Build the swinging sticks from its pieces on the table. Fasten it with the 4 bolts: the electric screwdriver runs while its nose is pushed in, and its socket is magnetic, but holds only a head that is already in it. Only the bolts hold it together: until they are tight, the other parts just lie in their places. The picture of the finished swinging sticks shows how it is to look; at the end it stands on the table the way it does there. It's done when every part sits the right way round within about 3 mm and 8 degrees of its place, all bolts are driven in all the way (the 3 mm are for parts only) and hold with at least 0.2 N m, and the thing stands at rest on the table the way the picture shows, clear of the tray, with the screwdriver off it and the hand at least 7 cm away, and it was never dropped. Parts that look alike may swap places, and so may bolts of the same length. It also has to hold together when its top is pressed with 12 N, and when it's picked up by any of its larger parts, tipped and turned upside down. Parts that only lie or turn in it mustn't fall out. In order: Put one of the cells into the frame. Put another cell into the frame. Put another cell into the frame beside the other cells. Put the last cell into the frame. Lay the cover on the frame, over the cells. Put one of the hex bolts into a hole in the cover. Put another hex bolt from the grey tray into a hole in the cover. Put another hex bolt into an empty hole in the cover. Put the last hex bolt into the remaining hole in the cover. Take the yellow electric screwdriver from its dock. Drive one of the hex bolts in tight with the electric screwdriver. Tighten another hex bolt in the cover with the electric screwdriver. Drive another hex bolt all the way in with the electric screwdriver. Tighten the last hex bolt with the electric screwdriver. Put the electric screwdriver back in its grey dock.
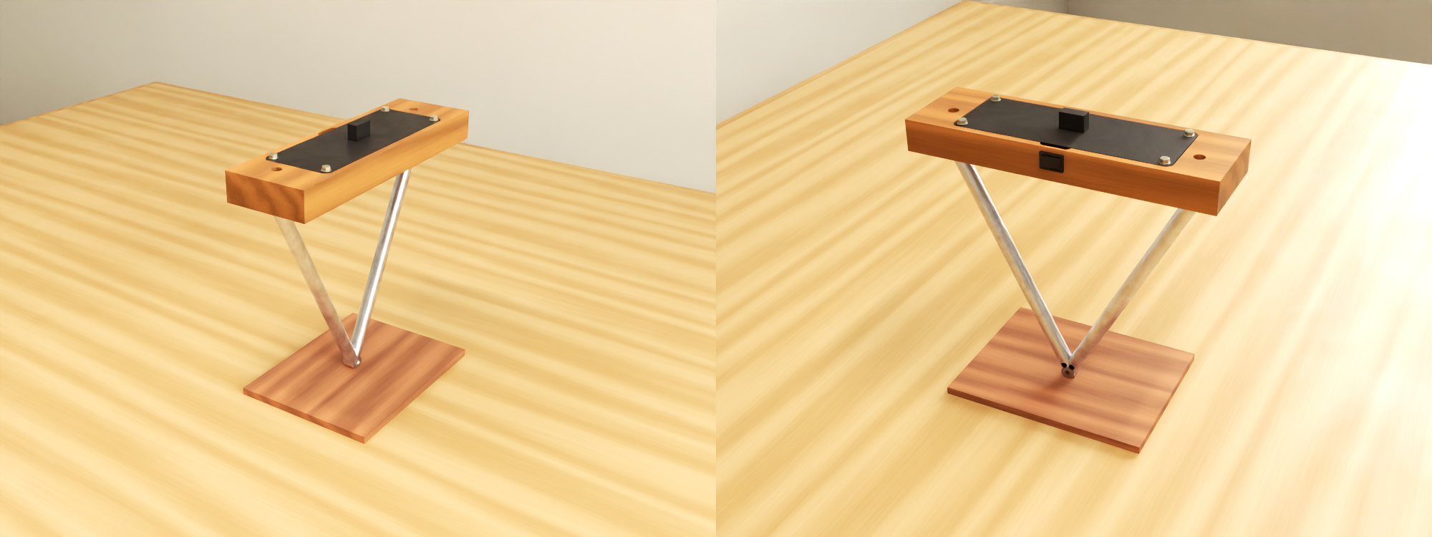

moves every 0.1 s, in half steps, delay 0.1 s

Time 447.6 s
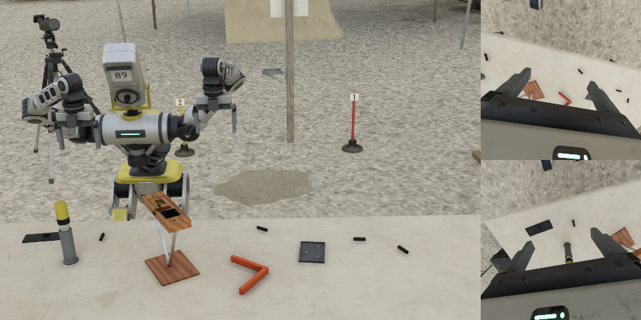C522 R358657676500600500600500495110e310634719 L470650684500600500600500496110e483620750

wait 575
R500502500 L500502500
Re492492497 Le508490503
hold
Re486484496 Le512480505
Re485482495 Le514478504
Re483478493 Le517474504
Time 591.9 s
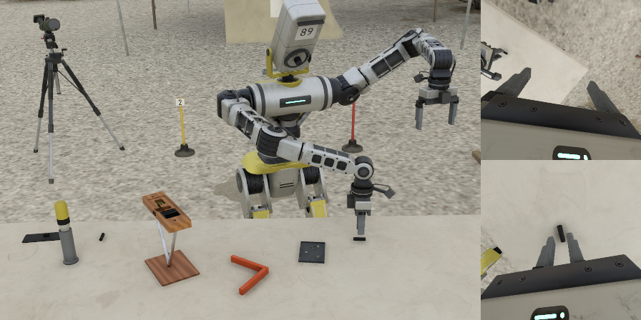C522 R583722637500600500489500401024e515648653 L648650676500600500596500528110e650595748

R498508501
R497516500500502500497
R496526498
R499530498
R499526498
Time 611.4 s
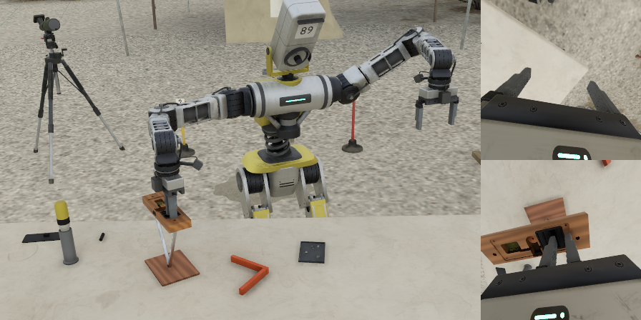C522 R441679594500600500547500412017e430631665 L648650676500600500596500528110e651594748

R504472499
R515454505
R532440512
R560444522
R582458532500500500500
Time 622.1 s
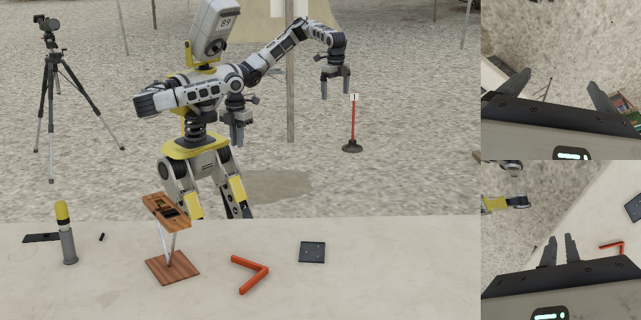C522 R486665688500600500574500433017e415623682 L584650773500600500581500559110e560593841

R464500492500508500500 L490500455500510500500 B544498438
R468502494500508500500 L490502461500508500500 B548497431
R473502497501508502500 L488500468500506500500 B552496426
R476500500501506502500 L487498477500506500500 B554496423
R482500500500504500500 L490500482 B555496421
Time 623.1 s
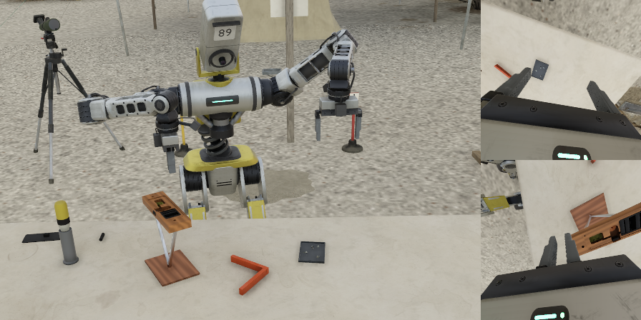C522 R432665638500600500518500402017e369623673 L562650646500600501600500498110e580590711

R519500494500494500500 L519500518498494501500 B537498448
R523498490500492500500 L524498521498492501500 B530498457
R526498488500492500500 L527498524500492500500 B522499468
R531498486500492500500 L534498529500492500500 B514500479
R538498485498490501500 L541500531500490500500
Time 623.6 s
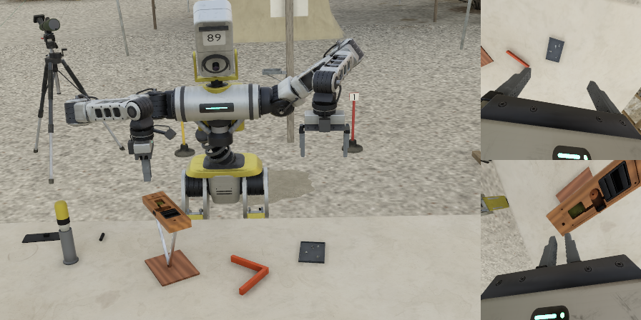C522 R420665627500600500508500400017e364623670 L551650621500600501599500488110e578591688

R539500484498490501500 L539500529500490500500
R532500488500492500500 L531500526500492500500
R519500491 L519500515
R507500496500498500500 L507500505500498500500
L501500502
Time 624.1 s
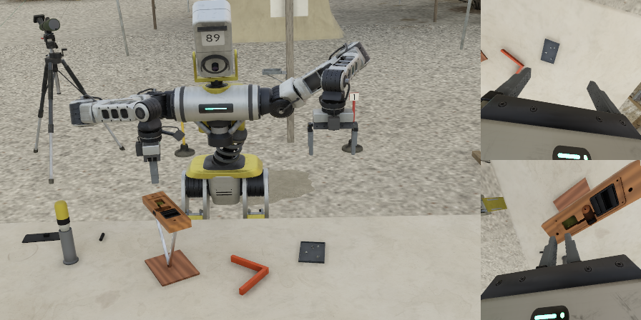C522 R427665623499600500514500401017e370622664 L558650625500600500600500493110e584594693

hold
hold
hold
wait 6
R500502500 L500502500
Re497492500 Le504490499
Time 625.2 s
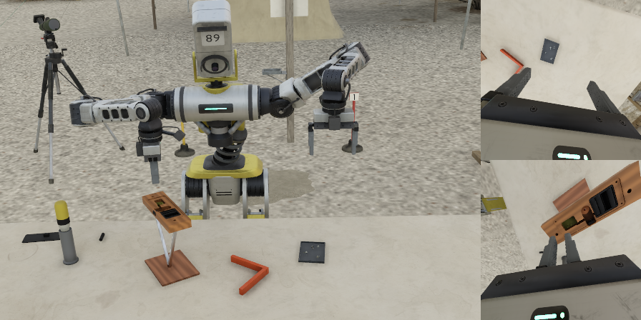C522 R427665623499600500514500401017e370622664 L558650625500600500600500494110e584594692

hold
Re497484500 Le506478498
Re497480500 Le505476496
Re497476500 Le506470495
Re497478500 Le508472493
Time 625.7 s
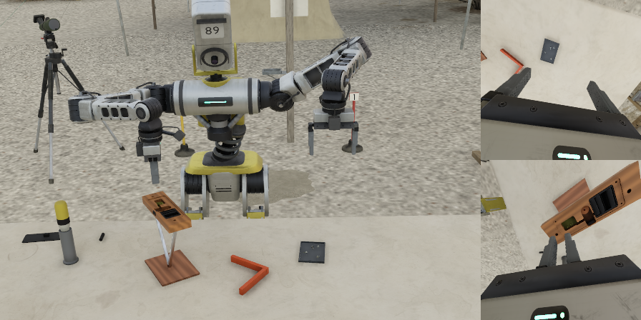C522 R427665623499600500514500401017e369619664 L558650625500600500600500494110e585590692

Re497478500 Le506472495
Re497478500 Le506472495
Re497478500 Le505472493
Le503474495
R500500500 L500500500e502480496
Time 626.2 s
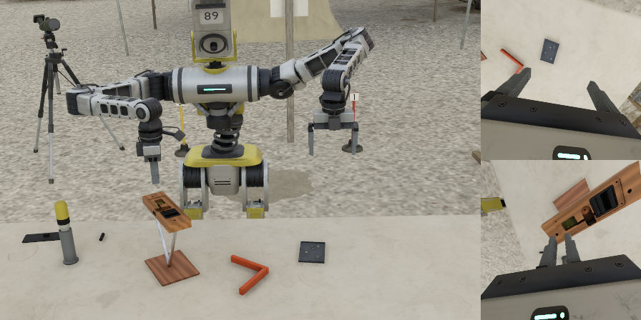C522 R427665623499600500514500401017e369612664 L558650625500600500600500494110e587581690

hold
Re500490500 L500498500e503488497
hold
hold
hold
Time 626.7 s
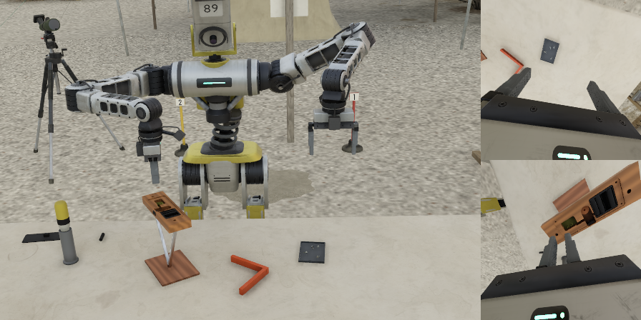C522 R427665623499600500514500401017e368610664 L558650625500600500600500494110e587578689

hold
hold
R500498500
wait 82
R498502501
R491506508
R482512522500502500500
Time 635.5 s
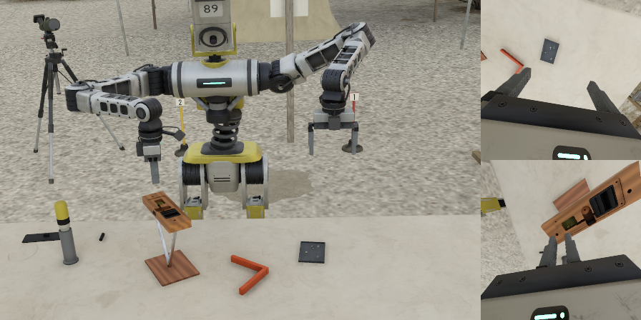C522 R427665623499600500514500401017e368610664 L558650625500600500600500494110e587579689

R470520545500510500500
R465526563500520500500
R466526564500530500500
R472522559500536500505
R474520555500538500500
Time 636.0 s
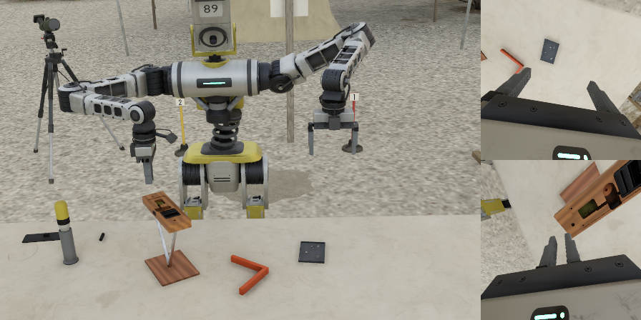C522 R420671635500600499500499400017e359612673 L558650625500600500600500494110e587579689

R473522554500538500497
R470524551500538500500
R469524546502538499500
R465526545502538499500
R463528543500536500500
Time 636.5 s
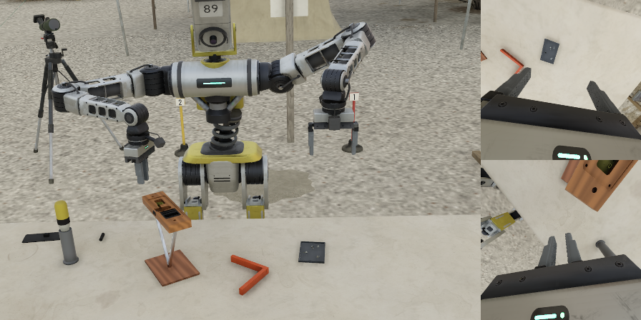C522 R412676648500600499466499406019e350615686 L558650625500600500600500494110e587579689

R462528539501536502500
R461530534501538502503
R457532530500538500500
R453534525500538500500
R453534520500538500500
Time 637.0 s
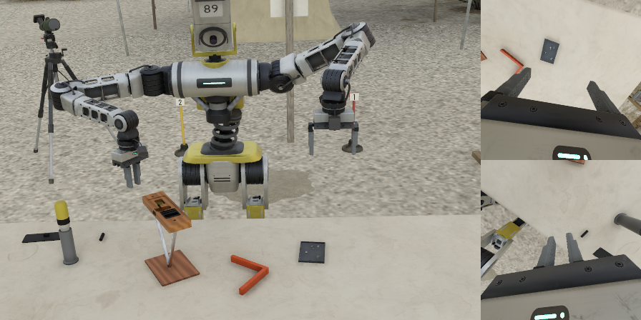C522 R401684658500600500435500424022e344617701 L558650625500600500600500494110e587579689

R454534514500538500500
R451538508500536500500
R450540504500536500500
R452540500500538500505
R452540497500538500500
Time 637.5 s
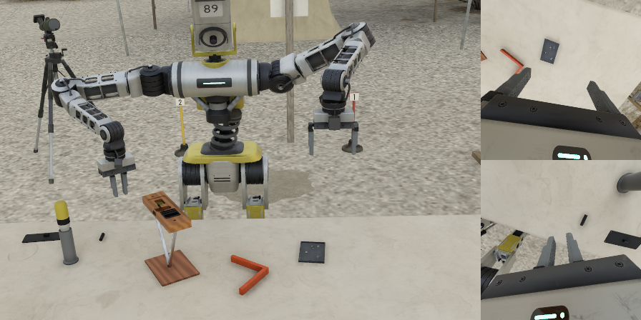C522 R388694661500600500413500450022e342617712 L558650625500600500600500494110e587579689

R455544491500538500497
R458546489498538501500
R461550486498536501500
R463554485500534500500
R467562487500528500500
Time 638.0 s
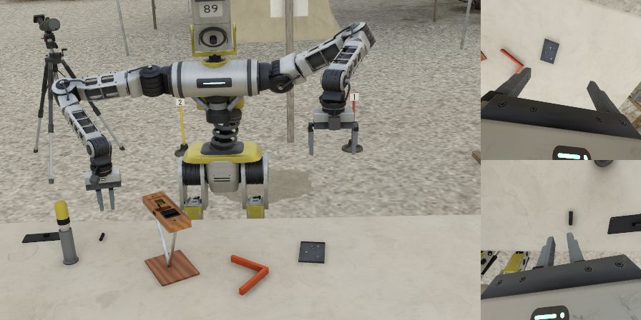C522 R377706659500600500401500483024e342619713 L558650625500600500600500494110e587579689

R471562488500520500500e505512472
R483550493498510501500
R492534494498504501500
R498518501
hold
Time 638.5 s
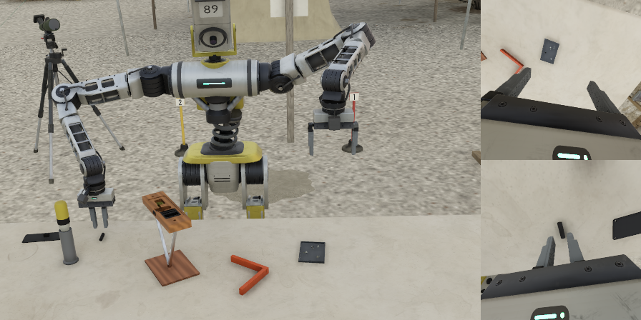C522 R371720657500600500400500499024e343622707 L558650625500600500600500494110e587579689

R500500500
hold
hold
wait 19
R500502500500500500503
R500510500
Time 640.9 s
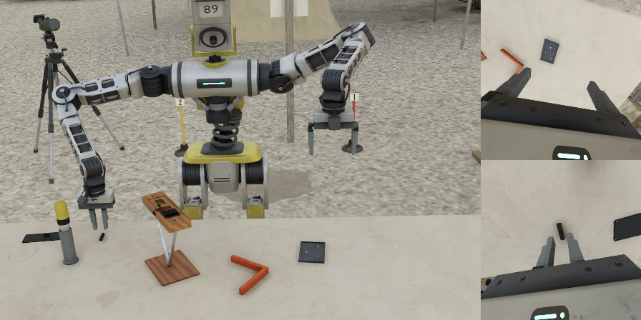C522 R371721657500600500400500499025e343622707 L558650625500600500600500494110e587579689

R499520498500500500497
R500530500
R502534499500500500497
R500530500
R497520500
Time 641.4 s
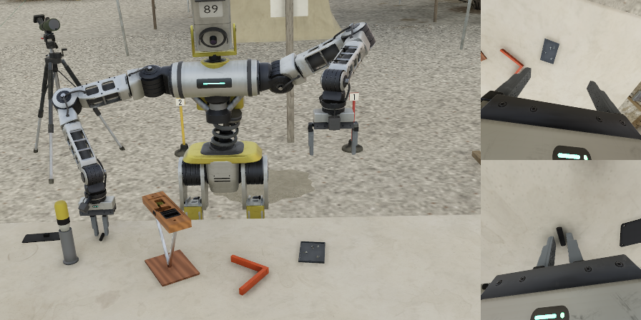C522 R371728656500600500400500499022e344625704 L558650625500600500600500494110e587579689

R500510500
hold
R500500500
R498500501500500500497
hold
R500500500
hold
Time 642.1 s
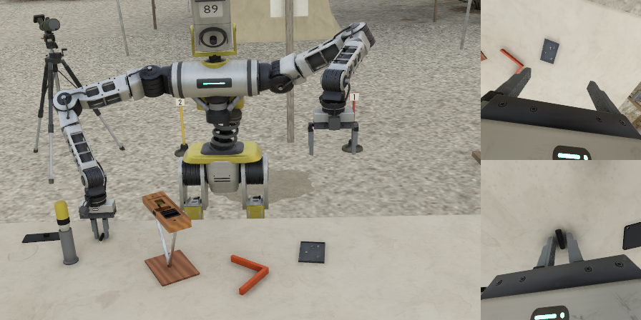C522 R370730656500600500400500499022e345626703 L558650625500600500600500494110e587579689

hold
R500500500500500500497
hold
R500500500500500500497
hold
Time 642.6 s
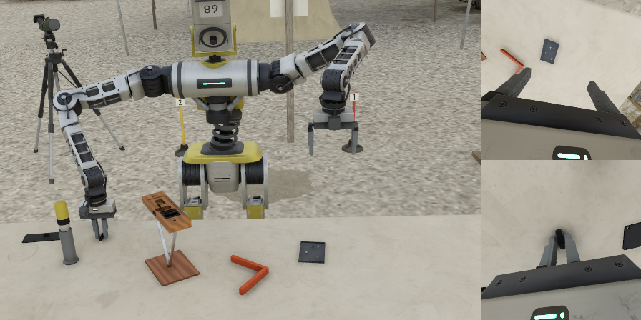C522 R371730656500600500400500499013e345626703 L558650625500600500600500494110e587579689

R500500500500500500497
hold
R500500500500500500497
hold
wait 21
R500490500
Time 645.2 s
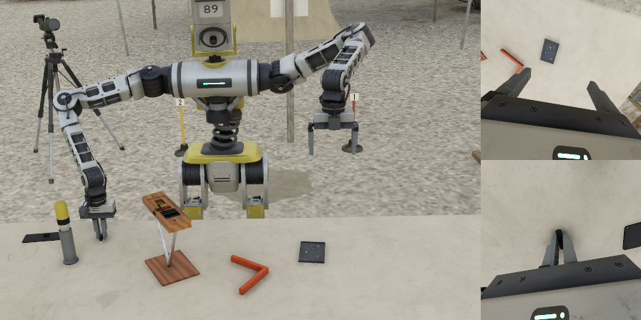C522 R371730656500600500400500499010e345626703 L558650625500600500600500494110e587579689

R502476499
R505452496500498500500
R508428493500492500500
R512414487500482500500
R518414481502472499500
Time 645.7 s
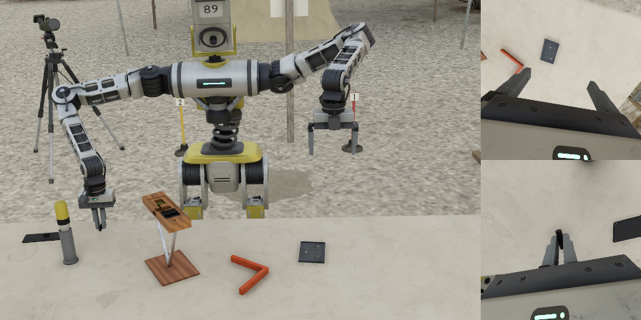C522 R372715655500600500400499493010e343621708 L558650625500600500600500494110e587579689

R523422477503466500500
R524434476503462500500
R527442473503462500500
R530444474503462500500
R534446472504462502500e506488465
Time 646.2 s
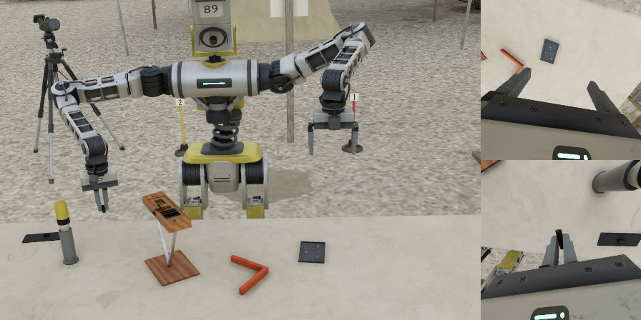C522 R378699649499600501407500463010e343619707 L558650625500600500600500494110e587579689

R535446470503462503500
R536448468501462502500
R539452468503462500500
R539454468503464500500
R539456466501464502500
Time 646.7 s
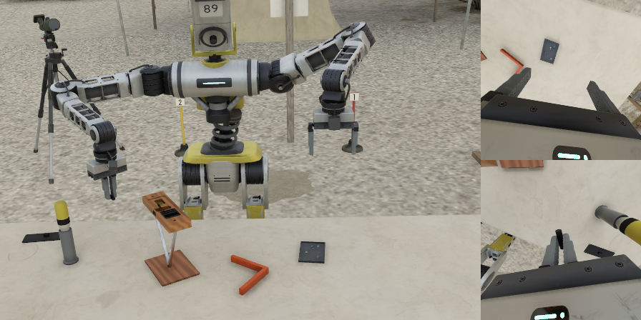C522 R388685641497600503426500433010e345616697 L558650625500600500600500494110e587579689

R539460466501462502500
R543462464501462502500
R545464463501462502500
R545466463501462502500e532482448
R544468462500464503500 Le500500500
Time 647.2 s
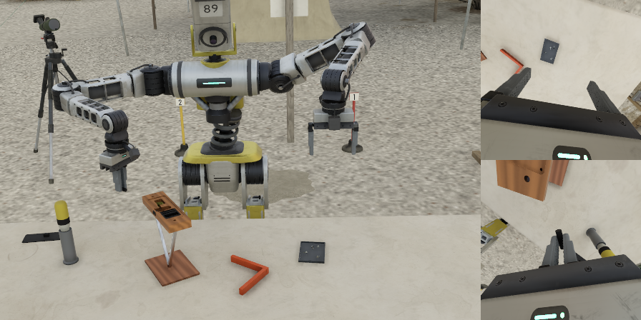C522 R399674632494600503453500412010e352614684 L558650625500600500600500494110e587579689

R544468462500464503500e534482451
R545472460501462502500 Le500506503
R548470455501462502500e543480452
R550478456500462503500
R551476452498462501500
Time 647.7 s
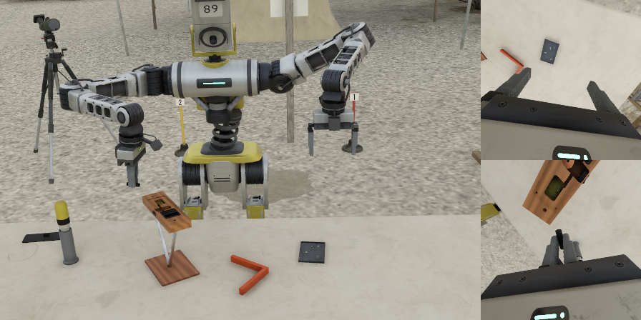C522 R412666621491600501486500401010e362610670 L558650625500600500600500494110e587579689

R550484454498462501500
R550486454500464503500
R551490455500464503500
R551494455498462501500
R551504452498462501500
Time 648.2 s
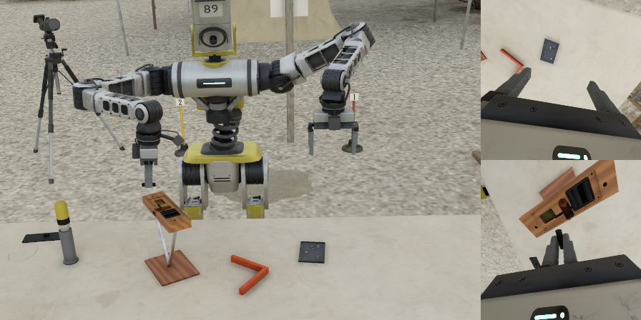C522 R425662609490599498521500402010e376607659 L558650625500600500600500494110e587579689

R556514448498464501500
R553532451498470501500
R545550460498480501500
R527554476498490501500
R511542488
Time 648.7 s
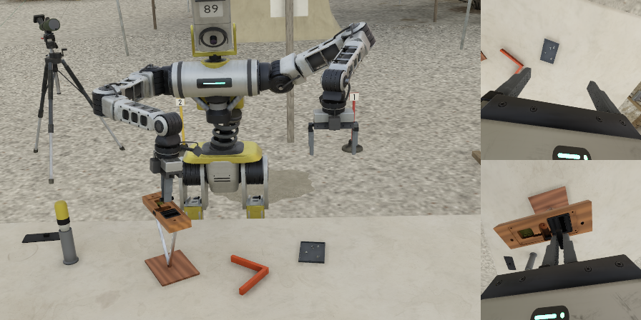C522 R439670597489599495546500411010e392611651 L558650625500600500600500494110e587579689

R502524496
R500510500
hold
hold
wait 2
R500500500500498500500
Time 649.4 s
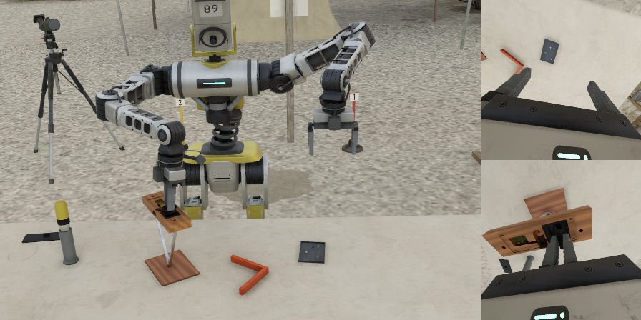C522 R439675596489599494546500411010e394614650 L558650625500600500600500494110e587579689

hold
R500500500500500500500
hold
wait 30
R500506500
R501512502
